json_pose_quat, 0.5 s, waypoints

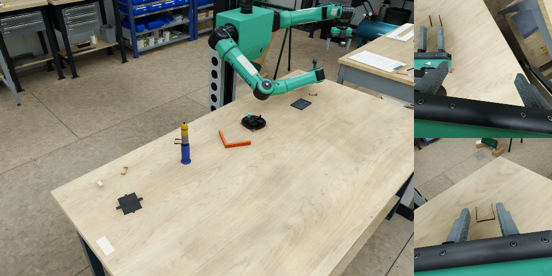R 398 217 44, -73 49 -48, 56 83 1, 44. L 526 326 252, -1 0 -100, 70 71 0, 110. Base. Camera 1376 -1580 960, -59 56 -59, 69 73 0
{"right": {"position": [0.398, 0.217, 0.044], "rotation": [0.488, -0.250, -0.822, -0.152], "gripper": 0.044}, "left": {"position": [0.526, 0.326, 0.252], "rotation": [0.002, -0.380, -0.925, 0.001], "gripper": 0.110}, "base": [0.000, 0.000, 0.000]}

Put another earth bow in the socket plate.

{"right": {"position": [0.395, 0.221, 0.013], "rotation": [0.493, -0.243, -0.823, -0.146]}}
